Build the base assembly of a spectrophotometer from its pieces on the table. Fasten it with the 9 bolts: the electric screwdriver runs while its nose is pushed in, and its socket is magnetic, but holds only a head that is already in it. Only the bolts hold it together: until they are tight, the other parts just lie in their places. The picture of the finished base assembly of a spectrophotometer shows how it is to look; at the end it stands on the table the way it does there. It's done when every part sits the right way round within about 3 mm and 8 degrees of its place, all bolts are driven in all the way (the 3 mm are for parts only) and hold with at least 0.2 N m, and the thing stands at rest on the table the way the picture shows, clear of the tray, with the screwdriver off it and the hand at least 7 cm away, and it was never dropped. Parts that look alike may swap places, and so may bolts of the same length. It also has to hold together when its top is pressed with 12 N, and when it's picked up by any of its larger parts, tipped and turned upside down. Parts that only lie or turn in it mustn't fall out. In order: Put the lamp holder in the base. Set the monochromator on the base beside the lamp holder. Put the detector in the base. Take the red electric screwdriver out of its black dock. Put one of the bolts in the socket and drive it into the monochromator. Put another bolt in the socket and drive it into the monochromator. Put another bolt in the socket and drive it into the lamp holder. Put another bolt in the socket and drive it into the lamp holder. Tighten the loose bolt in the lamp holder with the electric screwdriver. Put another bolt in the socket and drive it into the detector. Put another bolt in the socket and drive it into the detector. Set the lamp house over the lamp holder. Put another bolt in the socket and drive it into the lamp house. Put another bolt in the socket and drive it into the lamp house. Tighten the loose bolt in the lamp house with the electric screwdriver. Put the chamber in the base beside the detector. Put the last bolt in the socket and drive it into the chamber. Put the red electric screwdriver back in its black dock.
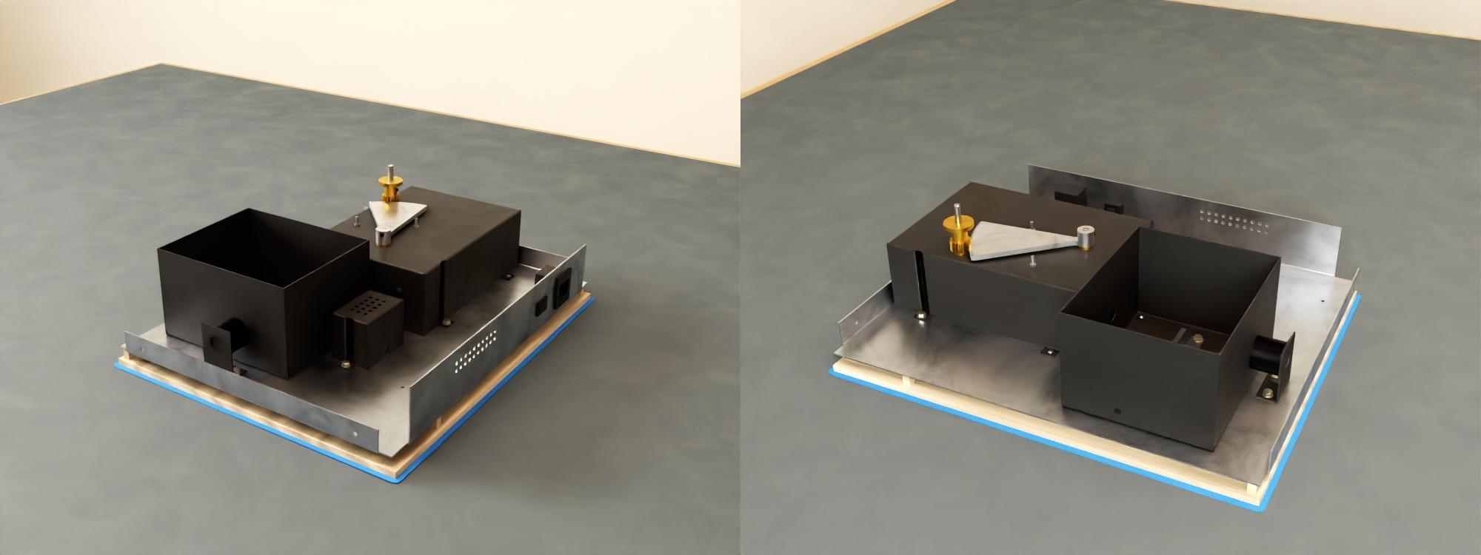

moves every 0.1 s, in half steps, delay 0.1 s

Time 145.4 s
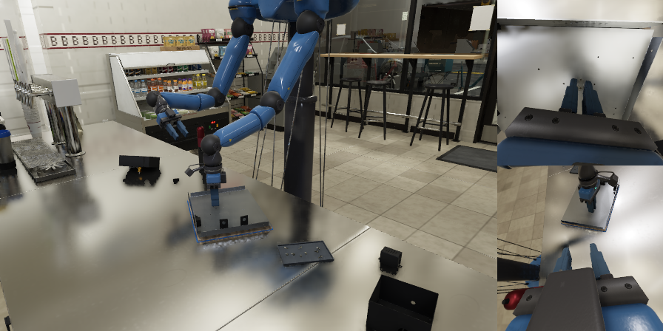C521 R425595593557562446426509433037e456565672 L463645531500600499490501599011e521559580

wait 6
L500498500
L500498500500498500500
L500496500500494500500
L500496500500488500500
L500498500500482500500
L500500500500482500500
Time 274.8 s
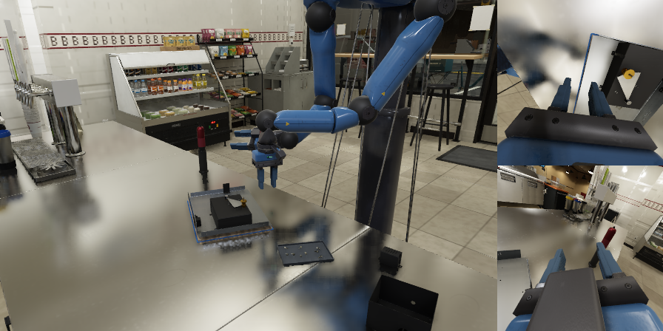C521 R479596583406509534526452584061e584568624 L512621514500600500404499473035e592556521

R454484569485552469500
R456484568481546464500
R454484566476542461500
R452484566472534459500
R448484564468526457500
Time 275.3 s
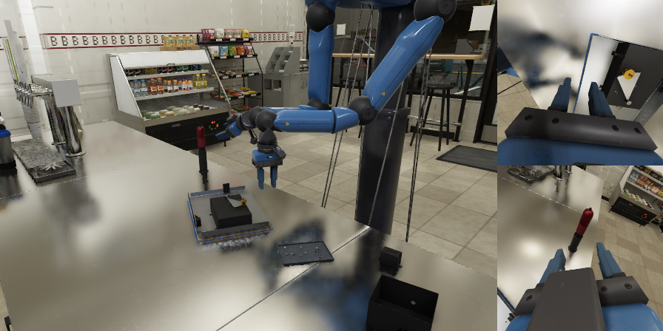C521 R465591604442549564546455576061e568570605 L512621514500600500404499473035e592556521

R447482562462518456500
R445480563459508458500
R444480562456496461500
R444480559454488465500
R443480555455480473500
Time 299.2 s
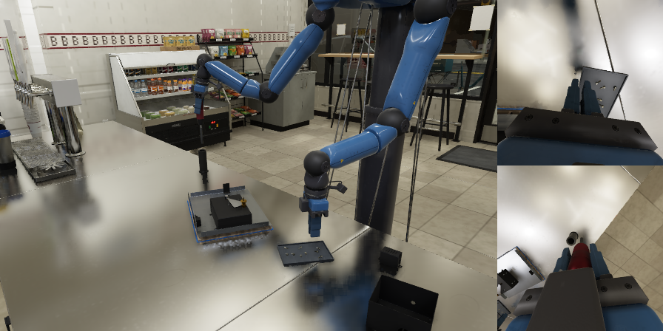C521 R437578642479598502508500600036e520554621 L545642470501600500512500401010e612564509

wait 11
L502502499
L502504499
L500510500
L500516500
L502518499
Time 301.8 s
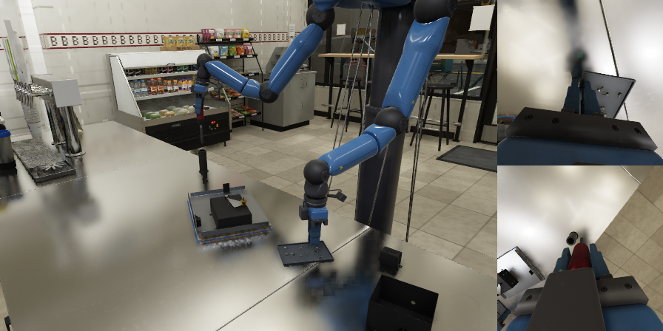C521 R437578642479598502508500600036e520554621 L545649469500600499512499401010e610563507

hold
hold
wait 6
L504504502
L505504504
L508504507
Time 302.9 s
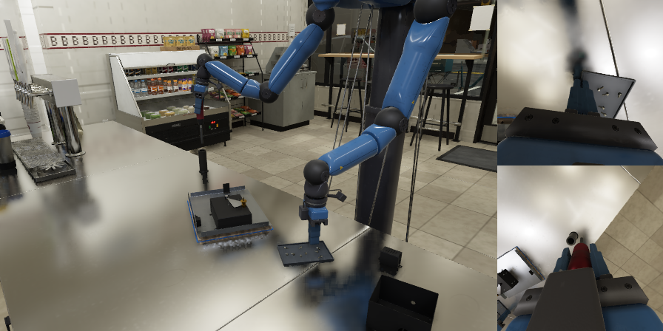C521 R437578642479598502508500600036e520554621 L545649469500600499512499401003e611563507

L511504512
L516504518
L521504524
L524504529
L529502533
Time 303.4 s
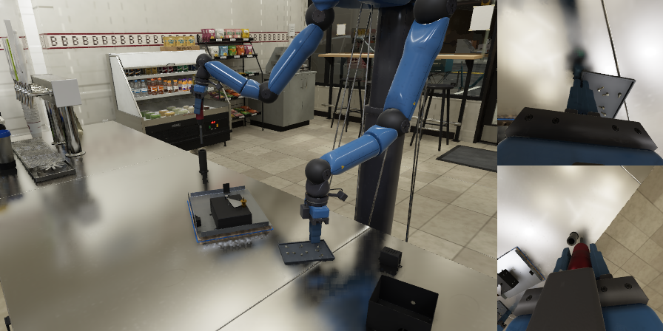C521 R437578641480598502508500600036e520554621 L547649472500600499512499401003e614565510

L531502535
L532502536
L534502539
L537502543
L538502544
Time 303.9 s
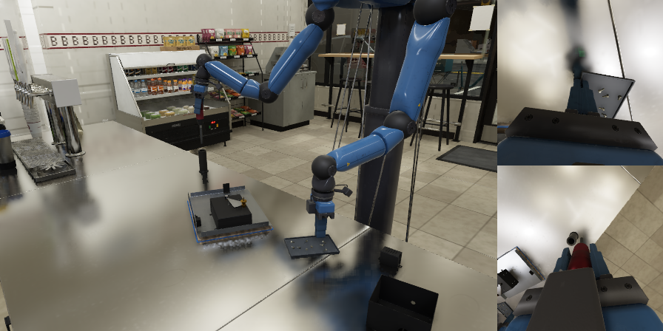C521 R437578641480598502508500600036e520554621 L553649480499600498512498401003e623568516

L539502546
L539500546
L539500546
L539500543
L539494543
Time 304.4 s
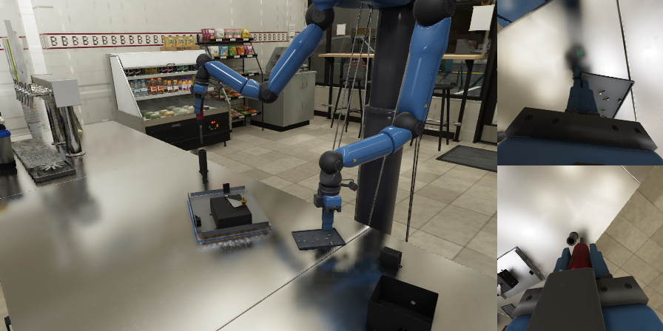C521 R437578642480598502508500600036e520554621 L561649490499600498512498401003e634570522

L537494543
L530496537
L527496530
L523496525
L518496521
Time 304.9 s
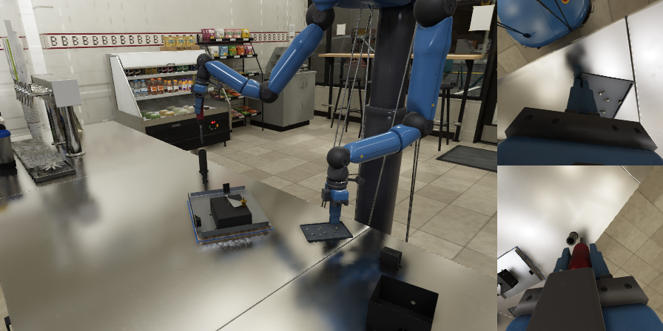C521 R437578642479598502508500600036e520554621 L569648499500600499512499401003e643570526

L517496520
L516496518
L514496515
L508496511
L506496508
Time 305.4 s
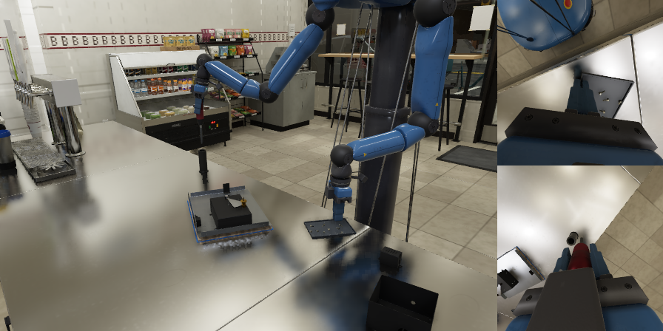C521 R437578642479598502508500600036e520554621 L573648503500600499512499401003e647570527

L506498505
hold
hold
hold
hold
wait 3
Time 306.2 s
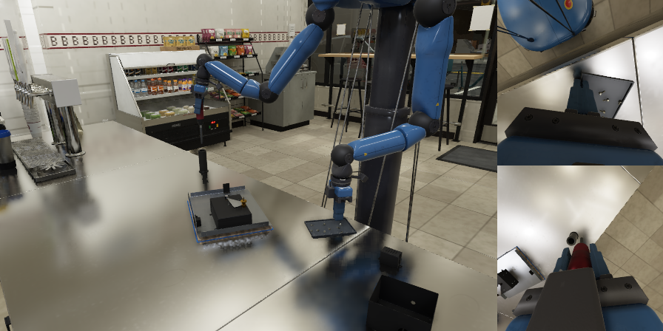C521 R437578642479598502508500600036e520554621 L573648504500600499512499401003e647570527

hold
hold
hold
hold
hold
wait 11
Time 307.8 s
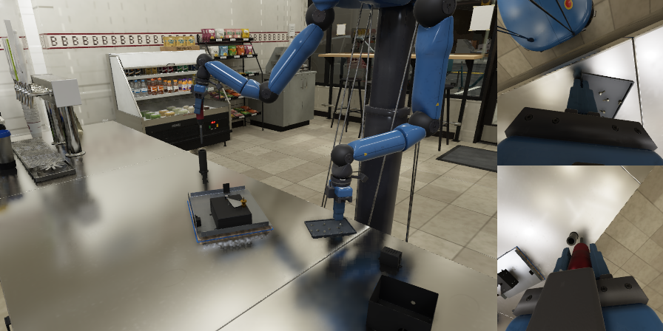C521 R437578642479598502508500600036e520554621 L573648504500600499512499401003e647570527

hold
hold
hold
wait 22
L502502503502500499514
L502502503502500499507
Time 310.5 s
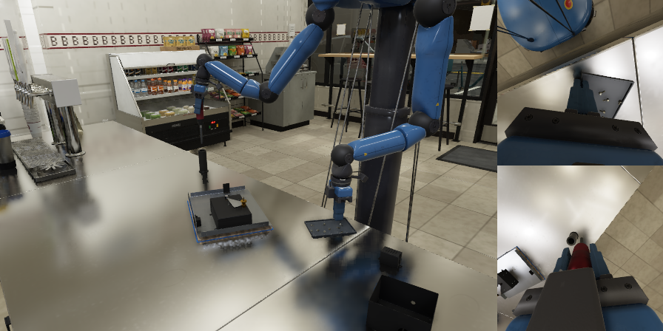C521 R437578642479598502508500600036e520554621 L573649504500600499512499401003e647570527

hold
hold
hold
hold
L500498497
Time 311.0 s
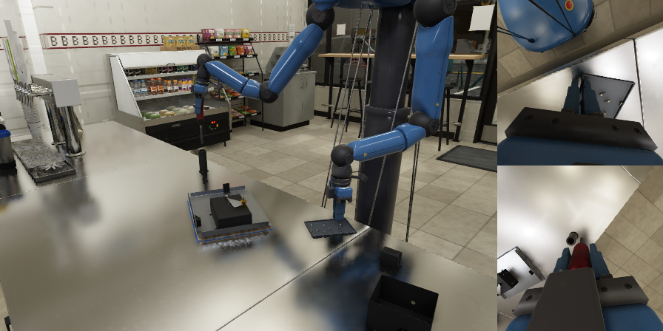C521 R437578642479598502508500600036e520554621 L573649504500600500512500401010e647570527

hold
L502496499
L503490500
L502482499500498500500
L499476498500494500500
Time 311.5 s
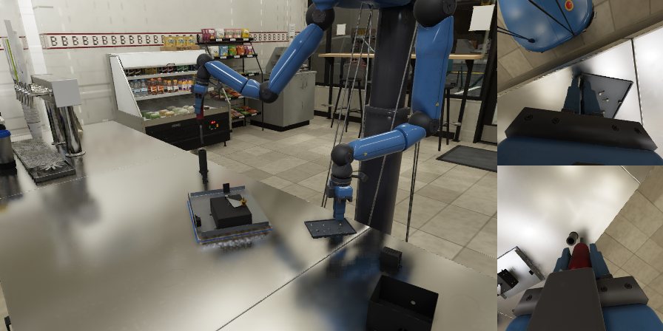C521 R437578642479598502508500600036e520554621 L573648504501600500512500401010e647570527

L496472495500488500500
L496468491500478500500
L495466486500466500500
L491468482500454500500
L488468477500444500500
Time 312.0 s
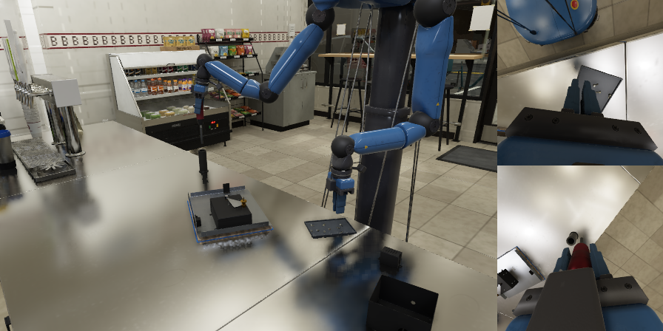C521 R437578642479598502508500600036e520554621 L572640502500600500529500404010e647570527

L488470474500440500500
L488472474500438500500
L488472474500436500500
L485472474500436500500
L485470474500436500500
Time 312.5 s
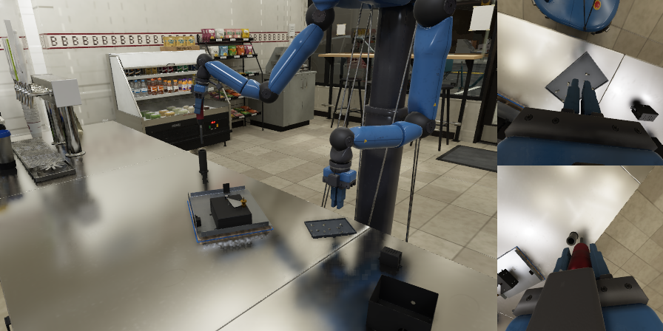C521 R437578642479598502508500600036e520554621 L568631495500600500581500441010e641570525

L488470474500438500500
L489472476500438500500
L491476477499444498500
L490478480499454498500
L494482485500464500500
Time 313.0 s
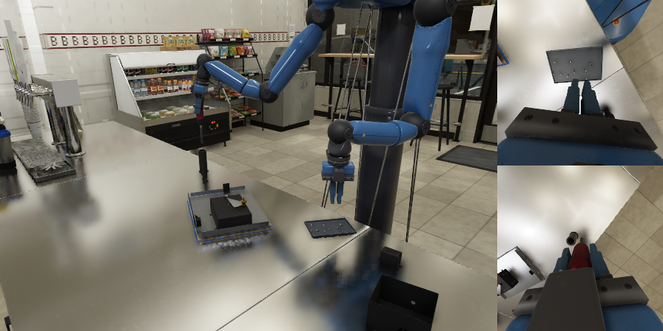C521 R437578642479598502508500600036e520554621 L565624488500600500600499490010e637570523

L497488490500474500500
L498494494500484500500
hold
hold
hold
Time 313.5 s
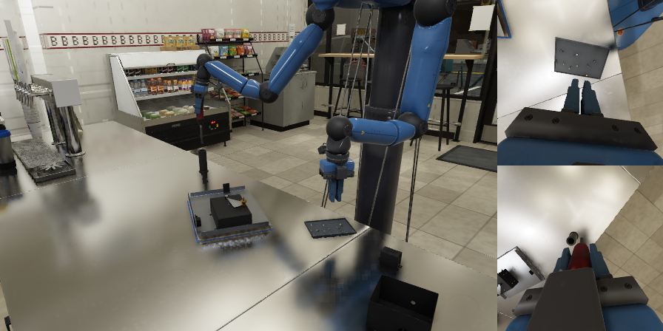C521 R437578642479598502508500600036e520554621 L564621486501600500599499512010e634570522

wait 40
L500500500500502500500
L498502501498506501500
L497508502497514502500
L495514504495524504500
L491518504494534505500
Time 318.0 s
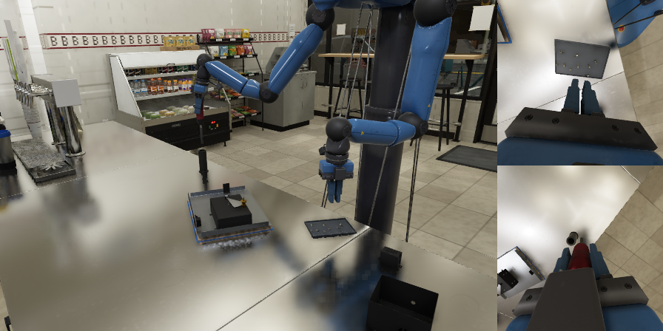C521 R437578642479598502508500600036e520554621 L563622486500600498600500504010e635570522

L486522508490544507500
L484528509489552508500
L484530512489556508500
L483530510488556507500
L482530509485556506500
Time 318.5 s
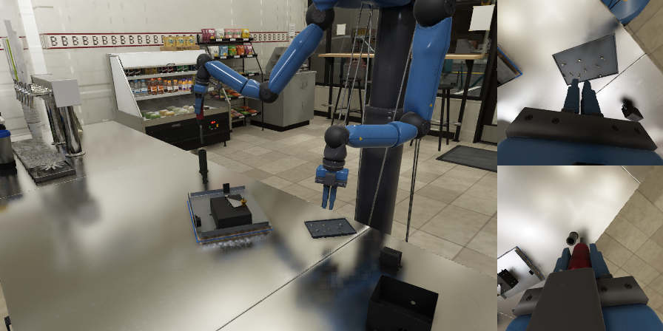C521 R437578642479598502508500600036e520554621 L558631489490599490588505453010e639570524

L484532509485554506500
L487532510486546505500
L490532507490536503500
L492528503492528503500
L494522502495518504500
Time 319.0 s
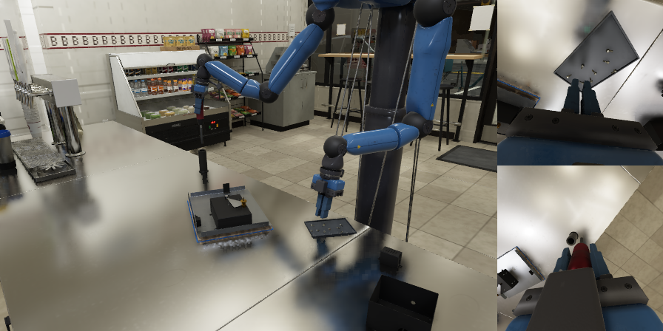C521 R437578642479598502508500600036e520554621 L554640491481597485562500422010e641570525

L498516501498508501500
L501510502
hold
L500500500498500501500
hold
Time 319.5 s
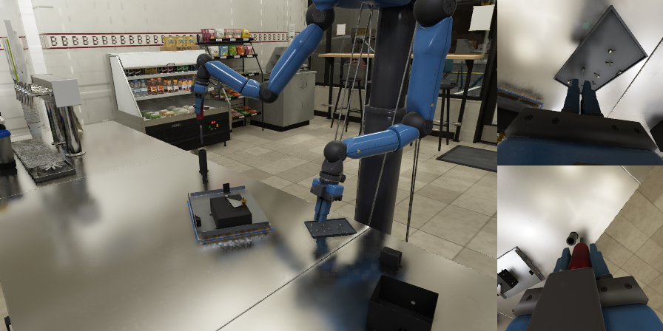C521 R437578642479598502508500600036e520554621 L554642491480597484559499419010e641570525

hold
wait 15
L502502499
L503506500
L504510502
L504514502
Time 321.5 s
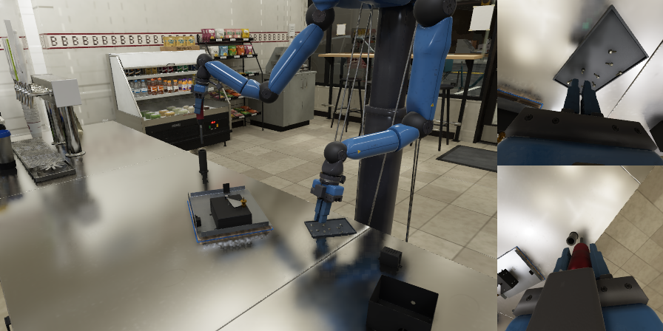C521 R437578642479598502508500600036e520554621 L554643491479597484559499419010e641570525

L504516502
L503516500
L503514500
L500510500
L500506500
